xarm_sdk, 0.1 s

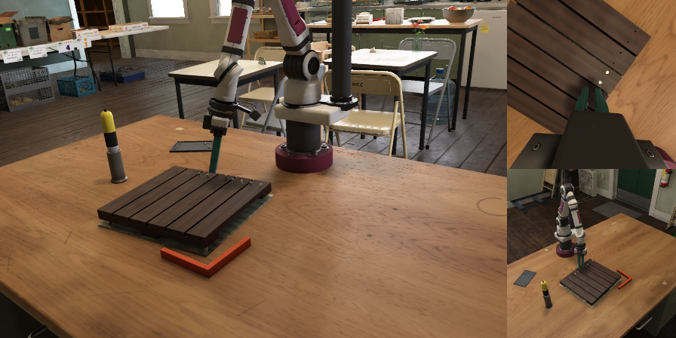R 302 -80 82, 17 -18 -97, -80 -60 -3, 12. Camera 1049 673 506, -71 -59 -38, -62 78 -7
arm.set_servo_cartesian([301.7, -80.0, 81.8, -178.3, -14.1, -53.2])
arm.set_gripper_position(129)

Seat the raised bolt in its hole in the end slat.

arm.set_servo_cartesian([299.4, -74.0, 82.0, -178.8, -11.0, -48.1])
